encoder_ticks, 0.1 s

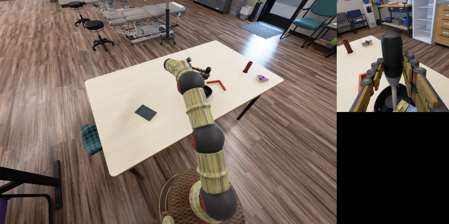R joints -5 53 8 56 -70 97 -54, 768 -191 224, -17 -95 -25, -98 20 -9, 36. Torso joints 71. Base. Camera 54 182 793, 58 -8 -81, -13 -99 0
1988,2650,2140,2684,1254,3149,1434,36,71,0,0,2048

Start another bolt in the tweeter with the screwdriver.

2006,2669,2138,2678,1199,3145,1381,0,71,0,0,2048
